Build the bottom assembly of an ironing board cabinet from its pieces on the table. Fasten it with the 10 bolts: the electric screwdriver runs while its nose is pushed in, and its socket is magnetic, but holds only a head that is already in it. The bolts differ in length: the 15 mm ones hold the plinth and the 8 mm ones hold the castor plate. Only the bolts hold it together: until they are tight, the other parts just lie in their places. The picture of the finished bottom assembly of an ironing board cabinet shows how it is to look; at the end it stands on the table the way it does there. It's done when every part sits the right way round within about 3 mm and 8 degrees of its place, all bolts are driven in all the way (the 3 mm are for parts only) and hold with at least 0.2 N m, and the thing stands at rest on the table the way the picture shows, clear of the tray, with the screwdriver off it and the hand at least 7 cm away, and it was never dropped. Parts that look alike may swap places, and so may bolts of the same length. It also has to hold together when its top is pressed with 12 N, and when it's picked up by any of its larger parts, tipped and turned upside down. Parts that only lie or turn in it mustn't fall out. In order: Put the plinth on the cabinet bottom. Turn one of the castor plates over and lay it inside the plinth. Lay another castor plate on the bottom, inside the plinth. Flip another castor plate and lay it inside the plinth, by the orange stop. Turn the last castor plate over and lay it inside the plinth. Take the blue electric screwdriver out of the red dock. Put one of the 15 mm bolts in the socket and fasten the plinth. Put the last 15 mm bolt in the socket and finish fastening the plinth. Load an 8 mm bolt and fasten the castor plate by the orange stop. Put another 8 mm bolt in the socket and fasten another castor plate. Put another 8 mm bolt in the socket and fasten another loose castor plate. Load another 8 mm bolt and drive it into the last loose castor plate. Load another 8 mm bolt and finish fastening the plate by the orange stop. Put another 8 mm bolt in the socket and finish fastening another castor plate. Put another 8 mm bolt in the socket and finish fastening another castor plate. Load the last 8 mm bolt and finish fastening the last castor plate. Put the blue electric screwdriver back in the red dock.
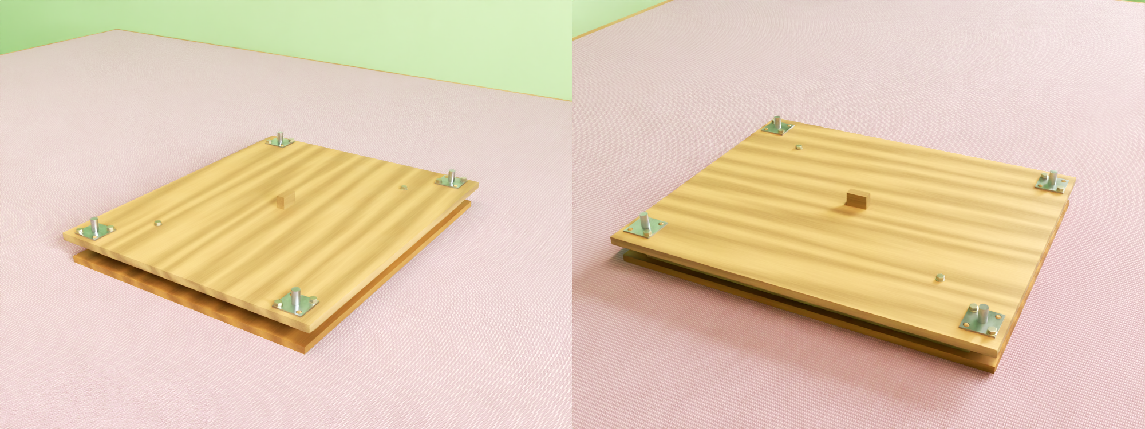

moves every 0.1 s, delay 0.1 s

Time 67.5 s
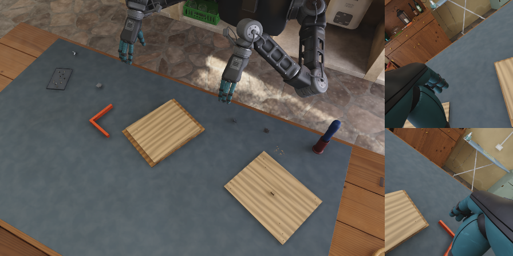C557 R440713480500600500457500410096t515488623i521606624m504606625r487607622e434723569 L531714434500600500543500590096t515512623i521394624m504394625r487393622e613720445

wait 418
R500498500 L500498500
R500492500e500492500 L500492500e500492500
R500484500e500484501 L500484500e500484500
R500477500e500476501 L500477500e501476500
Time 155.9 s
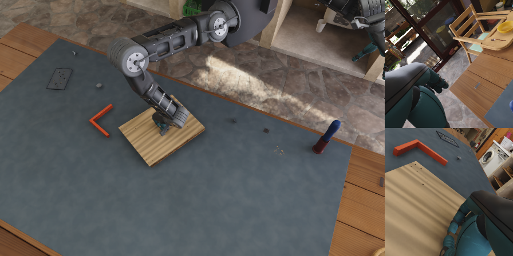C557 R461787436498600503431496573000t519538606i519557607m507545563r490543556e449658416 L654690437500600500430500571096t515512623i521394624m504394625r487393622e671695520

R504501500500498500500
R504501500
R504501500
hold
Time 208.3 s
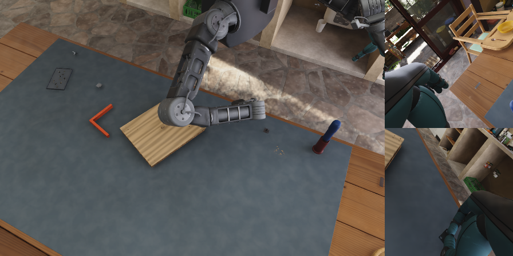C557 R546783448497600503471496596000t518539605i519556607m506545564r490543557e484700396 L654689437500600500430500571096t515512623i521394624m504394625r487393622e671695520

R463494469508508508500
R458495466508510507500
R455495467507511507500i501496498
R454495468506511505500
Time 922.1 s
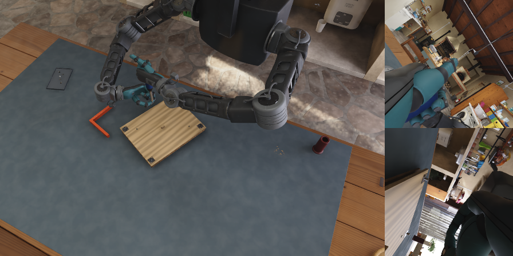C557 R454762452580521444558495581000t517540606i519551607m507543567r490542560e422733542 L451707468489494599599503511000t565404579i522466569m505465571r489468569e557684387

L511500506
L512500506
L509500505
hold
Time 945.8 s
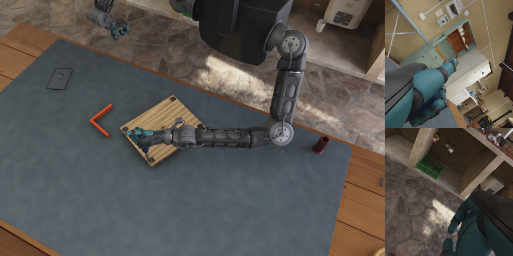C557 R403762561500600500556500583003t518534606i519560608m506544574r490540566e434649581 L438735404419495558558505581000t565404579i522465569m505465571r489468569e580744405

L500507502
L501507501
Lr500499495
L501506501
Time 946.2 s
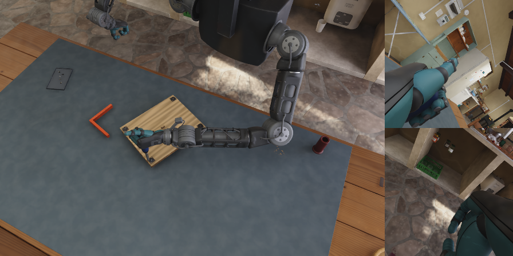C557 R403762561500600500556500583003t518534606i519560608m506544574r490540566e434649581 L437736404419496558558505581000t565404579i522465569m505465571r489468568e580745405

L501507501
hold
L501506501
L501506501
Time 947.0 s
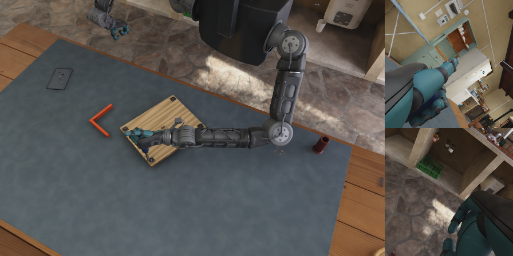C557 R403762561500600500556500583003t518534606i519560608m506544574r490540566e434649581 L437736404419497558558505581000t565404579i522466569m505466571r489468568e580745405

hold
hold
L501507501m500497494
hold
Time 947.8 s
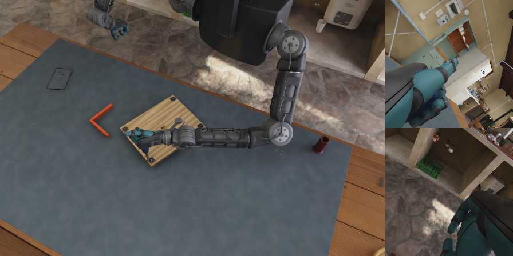C557 R403762561500600500556500583003t518534606i519560608m506544574r490540566e434649581 L437737404419497558558505581000t565404579i522466569m505466570r489469568e580745405

hold
hold
hold
hold
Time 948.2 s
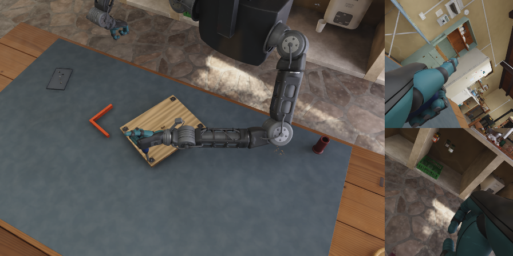C557 R403762561500600500556500583003t518534606i519560608m506544574r490540566e434649581 L437737404419497558558505581000t565404579i522466569m505466570r489469568e580745405

hold
hold
hold
hold
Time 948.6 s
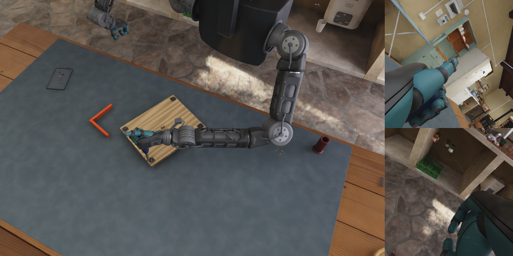C557 R403762561500600500556500583003t518534606i519560608m506544574r490540566e434649581 L437737404419497558558505581000t565404579i522466569m505466570r489469568e580745405

hold
hold
hold
L501507500
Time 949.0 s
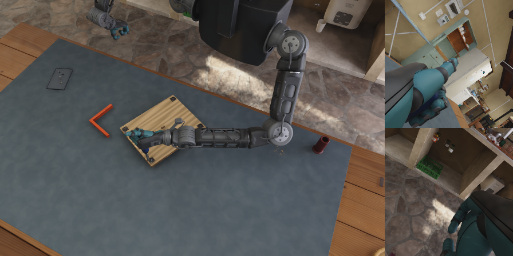C557 R403762561500600500556500583003t518534606i519560608m506544574r490540566e434649581 L437737404419497558558505581000t565404579i522466569m505465571r489468568e580745405

Li500499495m500498493
L501508501
hold
L502507501
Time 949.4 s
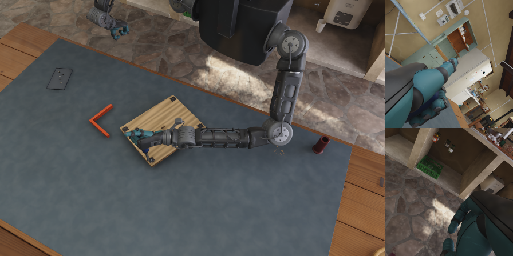C557 R403762561500600500556500583003t518534606i519560608m506544574r490540566e434649581 L437737404419497558558505581000t565404579i522466569m505466571r489469568e580745405

R501500501
hold
hold
hold
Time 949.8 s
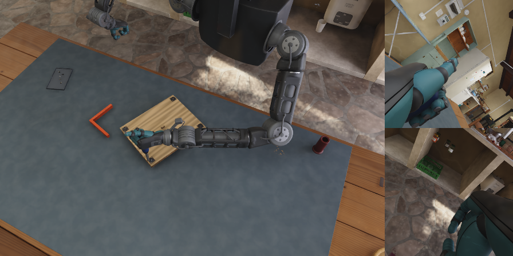C557 R403762561500600500556500583003t518534606i519560608m506544574r490540566e434649581 L437737404419497558558505581000t565404579i522466568m505466571r489469568e580745405

L501508501
hold
hold
hold
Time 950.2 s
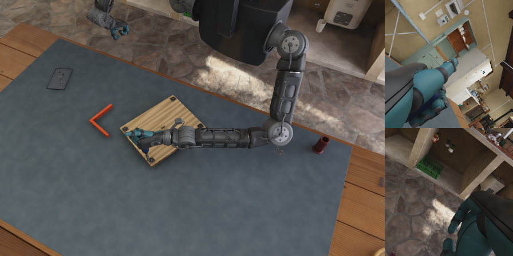C557 R403762561500600500556500583003t518534606i519560608m506544574r490540566e434649581 L437737404419497558558505581000t565404579i522466568m505466571r489469568e580745405

hold
hold
hold
hold
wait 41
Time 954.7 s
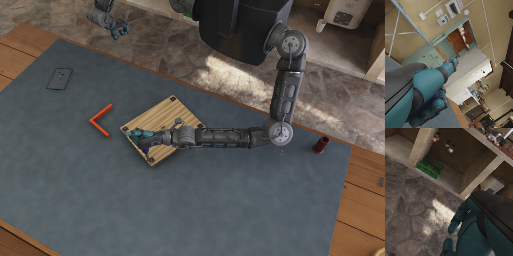C557 R403762561500600500556500583003t518534606i519560608m506544574r490540566e434649581 L437737404419497558558505581000t565404579i522466568m505466571r489469568e580745405

hold
hold
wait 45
L501505501i500498495
L501502501
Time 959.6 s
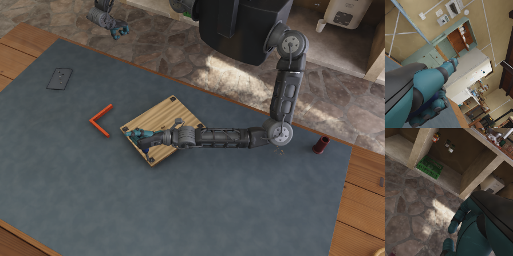C557 R403762561500600500556500583003t518534606i519560608m506544574r490540566e434649581 L437737404419497558558505581000t565404579i522466568m505466570r489469568e580745405

L502498500
L502494500
L501486500
L500475501
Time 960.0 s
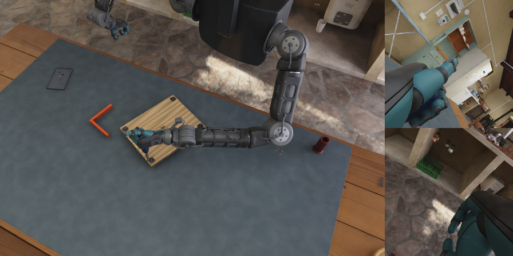C557 R403762561500600500556500583003t518534606i519560608m506544574r490540566e434649581 L438736404419497558558504581000t565404579i522466568m505466570r489469568e580745405

L499466501
L499465500r500498495
L500470500
L501479500
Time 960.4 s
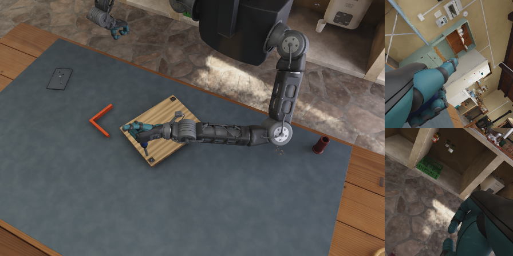C557 R403762561500600500556500583003t518534606i519560608m506544574r490540566e434649581 L438724404419495558558504581000t565404579i522467568m505466570r489469567e579745406

L501489500i500498495
L500496500
hold
hold
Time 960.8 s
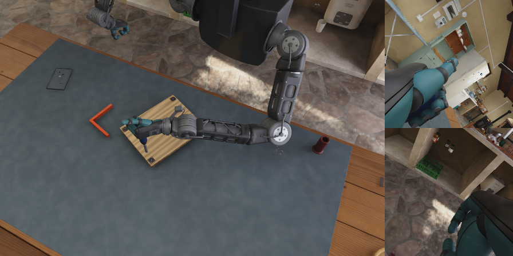C557 R403762561500600500556500583003t518534606i519560608m506544574r490540566e434649581 L438718404419495558558504581000t565404579i522467568m505466570r489469567e578745406

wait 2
B501500502
B505501510
B512502524
B520503539
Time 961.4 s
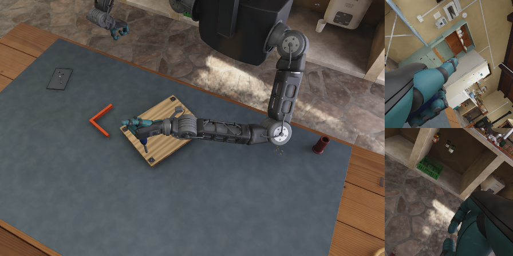C557 R402762560500600500555500583003t518534606i519560608m506544574r490540566e433649580 L438718403418495557557504582000t565404579i522467568m505466570r489469567e578745405

B527504553
B532504563
B536502571
B539500575
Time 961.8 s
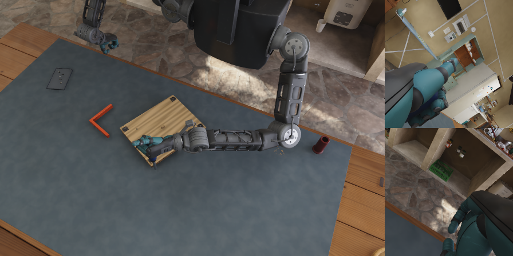C557 R392762530500600500543500590003t518534606i519560608m506544574r490540566e420649554 L450718380411495545545504589000t565404579i522467568m505466570r489469567e588745402

B539499576
B537497572
B533495566
B528495556
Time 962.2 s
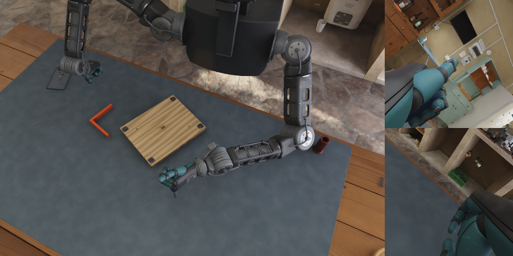C557 R381762482500600500522500597003t517534606i519560608m506544574r490540566e403649512 L470718348403495525525504597000t565404579i522467568m505466570r489469567e600745400

Li500498495 B521495544
B514496530
B507498514
hold
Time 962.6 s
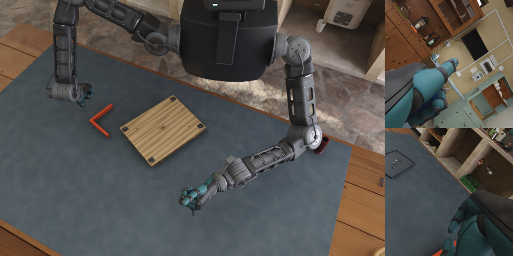C557 R378762453500600500509500600003t517534606i519560608m506544574r490540566e396649486 L484718332401495512512504599000t565404579i522467567m505466570r489469567e606745401

Li500498495
hold
hold
hold
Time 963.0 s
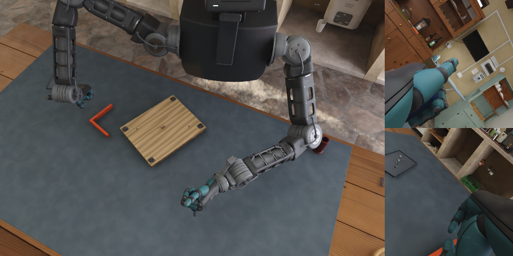C557 R378762453500600500509500600003t517534606i519560608m506544574r490540566e396649485 L484718332401495511511504599000t565404579i522467567m505466570r489469567e606745401

hold
hold
hold
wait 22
R496502505501501499500 L497499505501502499500
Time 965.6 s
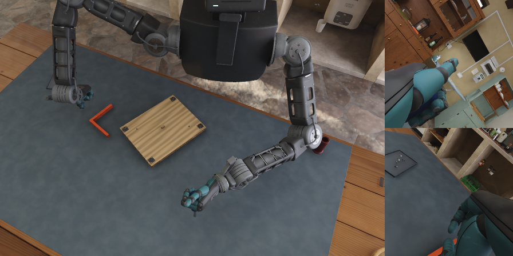C557 R378762452500600500509500600003t517534606i519560608m506544574r490540566e396649485 L484718332401495511511504599000t565404579i522467567m505466570r489469567e606745401

R489506512501502498500 L492498513502505498500
R481511520502504497500 L485495523503509498500
R475514528503505496500 L480494531505513498500
R471517533503505496500 L476493538505515498500
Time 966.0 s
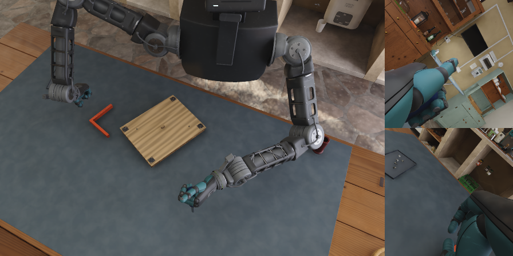C557 R374764457503600502512498599003t517534606i519560608m506544574r490540566e395650485 L481718337402496518518502598000t565404579i522467567m505466570r489469567e607743399

R469518535502505496500 L475493541504515498500
R468518536501505497500 L476493544502515498500
R467517537501505497500 L477493545501515499500e499473481
R468516537501504498500 L478494544500514501500
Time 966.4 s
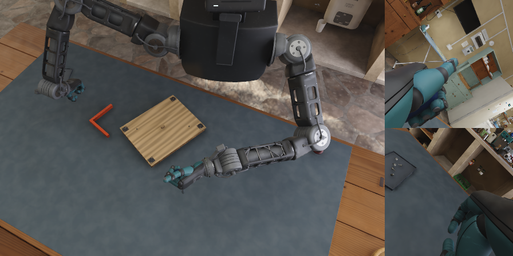C557 R362771471509599504519494598003t517534606i519560608m506544574r490540566e393655484 L472715355408496538538495592000t565404579i522467567m505466570r489469567e608734392

R468516538500504499500 L477494543499513502500e492469479
R468515538499503501500 L477494545497511503500e488471481
R468514538499502501500 L479493546496510503500
R469514539500502502500 L481493548497510502500
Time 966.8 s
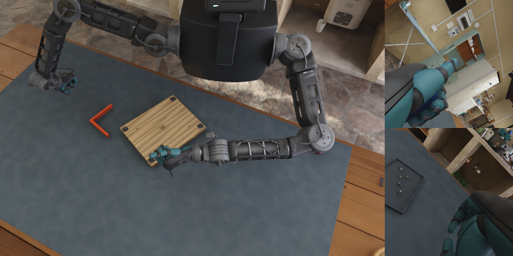C557 R349778487512599504525494597003t517534606i519560608m506544574r490540566e390662484 L463713374416494554554498584000t565404579i522467567m505466570r489469567e605723384

R469514541500501503500 L482492549497510502500
R470513541499500504500 L483491549497510502500e480515505
R471512540499499505500 L483492548497509501500e478521509
R474511538500499505500 L485493544498508500500
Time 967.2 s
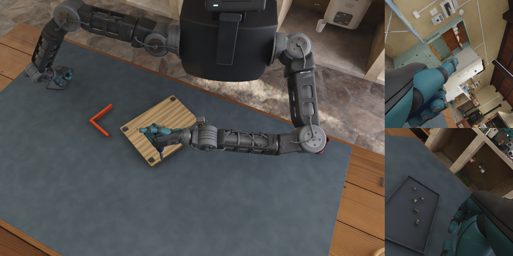C557 R336784504509600502527495596003t517534606i519560608m506544574r490540566e387671484 L456710394425493565565504576000t565404579i522467567m505466570r489469567e597726384

R477509533501498505500 L487494537498507499500
R483507524501498504500 L491496527499505498500
R489504516501499503500 L494498518499503498500
R494501509501499502500 L497500509499502499500
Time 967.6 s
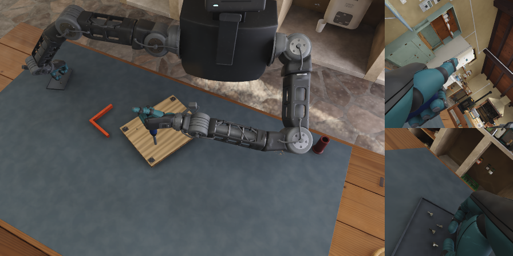C557 R326788517503600503525497597003t518534606i519560608m506544574r490540566e386679483 L451707411432494573573505569000t565404579i522467567m505466570r489469567e589732388

L499499503
hold
hold
hold
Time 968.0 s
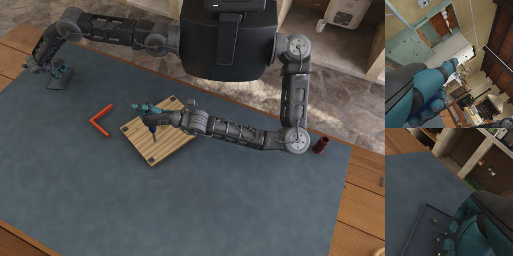C557 R325788519501600503524496597003t518534606i519560608m506544574r490540566e386680483 L450707413433495574574505567000t565404579i522467567m505466570r489469567e588733388

hold
hold
hold
hold
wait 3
